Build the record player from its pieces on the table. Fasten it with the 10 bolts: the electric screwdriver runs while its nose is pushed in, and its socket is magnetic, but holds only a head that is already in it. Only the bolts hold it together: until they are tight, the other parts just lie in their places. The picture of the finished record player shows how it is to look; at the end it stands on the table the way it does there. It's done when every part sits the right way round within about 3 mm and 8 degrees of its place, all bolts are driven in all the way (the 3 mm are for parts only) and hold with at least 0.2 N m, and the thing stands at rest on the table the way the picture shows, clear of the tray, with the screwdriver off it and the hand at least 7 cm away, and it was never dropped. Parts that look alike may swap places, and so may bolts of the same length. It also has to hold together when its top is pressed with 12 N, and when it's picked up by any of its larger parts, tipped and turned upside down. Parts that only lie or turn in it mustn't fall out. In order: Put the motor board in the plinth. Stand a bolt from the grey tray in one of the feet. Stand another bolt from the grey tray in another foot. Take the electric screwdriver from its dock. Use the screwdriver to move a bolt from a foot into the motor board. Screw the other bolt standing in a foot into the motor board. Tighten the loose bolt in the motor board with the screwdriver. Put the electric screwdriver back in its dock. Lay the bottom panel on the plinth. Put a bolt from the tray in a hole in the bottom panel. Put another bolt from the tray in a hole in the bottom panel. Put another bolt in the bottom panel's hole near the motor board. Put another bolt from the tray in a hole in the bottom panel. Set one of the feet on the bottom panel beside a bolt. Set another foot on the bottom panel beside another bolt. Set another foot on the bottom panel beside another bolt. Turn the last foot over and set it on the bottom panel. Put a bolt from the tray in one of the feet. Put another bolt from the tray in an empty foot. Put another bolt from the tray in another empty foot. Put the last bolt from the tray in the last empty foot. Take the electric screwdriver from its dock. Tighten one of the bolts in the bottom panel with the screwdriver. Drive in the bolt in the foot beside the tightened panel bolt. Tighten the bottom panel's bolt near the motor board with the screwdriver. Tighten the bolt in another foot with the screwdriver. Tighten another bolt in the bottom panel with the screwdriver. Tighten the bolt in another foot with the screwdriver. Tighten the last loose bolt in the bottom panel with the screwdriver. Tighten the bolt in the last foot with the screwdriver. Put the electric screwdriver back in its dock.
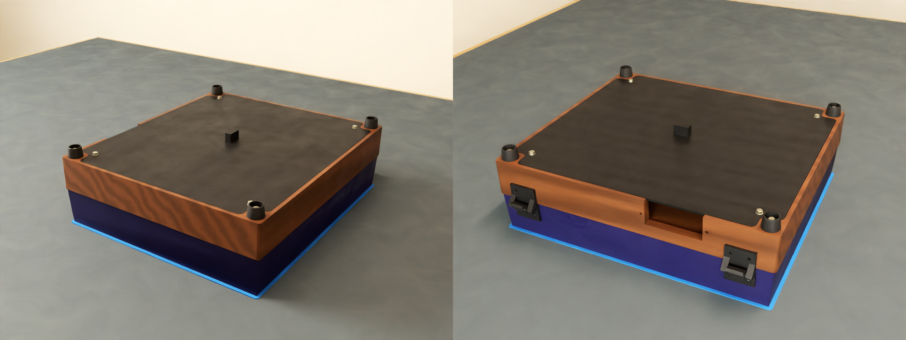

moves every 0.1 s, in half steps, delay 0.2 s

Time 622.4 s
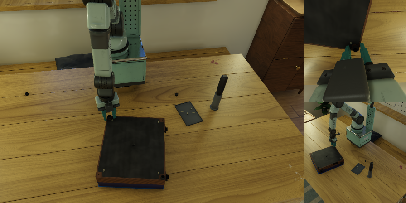C547 R457722428500600500406500466031e457584448

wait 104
R500498500
R500482500
R499464499
R482448492500506500500
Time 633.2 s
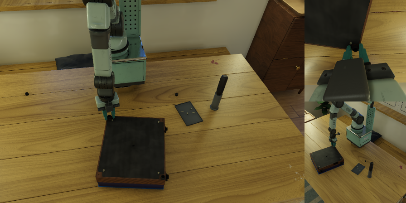C547 R457722428500600500406500466024e457584448

R460440485500516500504
R433456479500528500500
R413482478500536500500
R398498481500542500500
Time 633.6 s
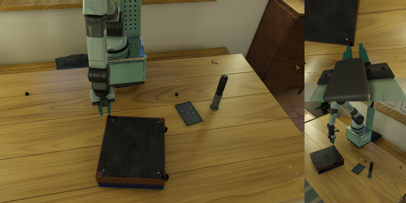C547 R451711426500600500404500473024e454578456

R387500488500542500500
R386498495500542500500
R390498499500540500500
R392500508500540500500
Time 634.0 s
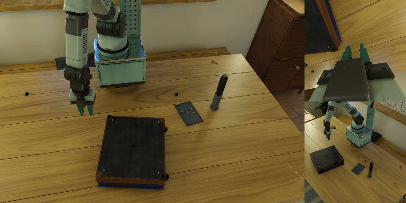C547 R430710423500600500400500502028e443578457

R394500516500538500504
R395500523500536503500
R396502528500536503500
R396502533500538500500
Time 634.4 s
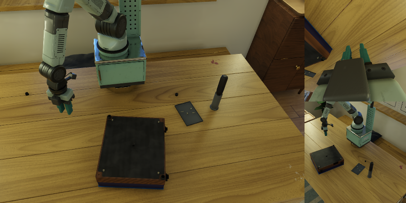C547 R408710425501600500405501530028e431580458

R397502538500536500500
R400500544500536500500
R402500549500534500500
R405500552500534500500
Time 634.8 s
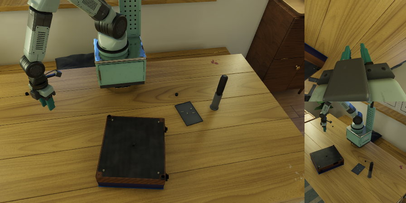C547 R387710433500600500415500553032e421582461

R410502556501534501500
R413502564501536501500
R415500570500534500505
R419498574499534501500
